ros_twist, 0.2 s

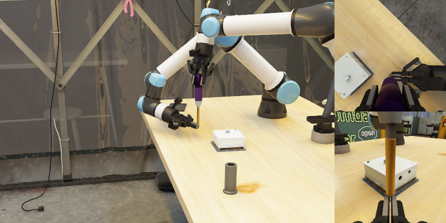R 546 -136 63, -69 70 -20, 71 70 0, 2. L 529 -117 271, 22 20 -96, 71 -70 1, 32. Camera 979 1712 656, -16 -95 -27, -99 17 -1

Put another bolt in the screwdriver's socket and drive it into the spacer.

right_twist: {linear: {x: 0.000, y: 0.000, z: 0.000}, angular: {x: 0.00, y: 0.00, z: 0.00}}
right_gripper: {position: 0.000}
left_twist: {linear: {x: 0.014, y: -0.001, z: -0.003}, angular: {x: 0.00, y: 0.00, z: 0.00}}
left_gripper: {position: 0.022}
